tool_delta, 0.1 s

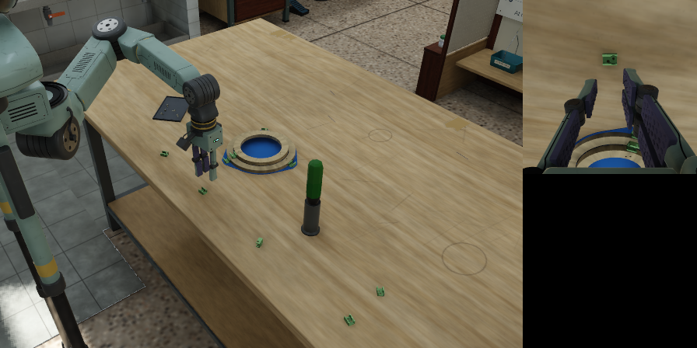R -145 865 1101, 0 100 0, -73 0 68, 30. Base. Camera 927, 0 62 78, 100 0 0

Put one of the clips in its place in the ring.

R506499520500500500500
